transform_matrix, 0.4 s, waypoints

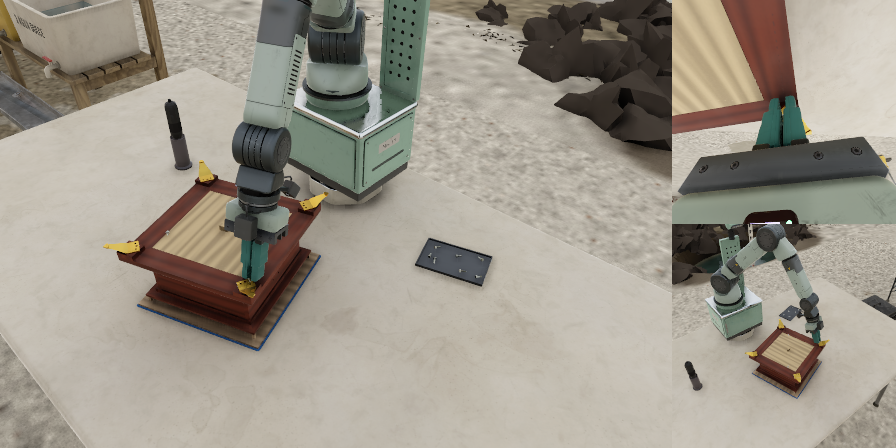R 475 210 926, 29 10 -95, -33 94 0, 7. Camera 862 762 1583, -56 -52 -64, -68 73 0
matrix: -0.899 -0.331 0.288 0.475 -0.316 0.944 0.098 0.210 -0.305 -0.003 -0.952 0.926; gripper: 0.007

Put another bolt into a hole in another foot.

matrix: -0.899 -0.332 0.285 0.474 -0.317 0.943 0.099 0.210 -0.301 -0.001 -0.953 0.926; gripper: 0.021
